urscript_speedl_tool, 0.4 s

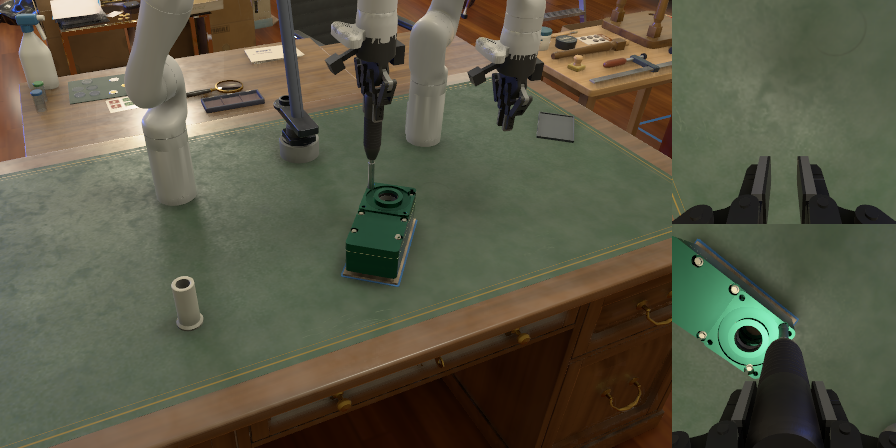R 73 551 1114, 0 100 0, -40 0 92, 35. L 354 608 1177, 0 100 0, -25 0 97, 17. Camera 829, 0 60 80, 100 0 0

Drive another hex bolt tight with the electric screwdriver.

speedl(in_tool([0.001, 0.000, 0.005, 0.00, 0.00, 0.00]), a=5) # right
rq_move(179) # right
speedl(in_tool([0.000, 0.000, 0.000, 0.00, 0.00, 0.00]), a=5) # left
rq_move(203) # left
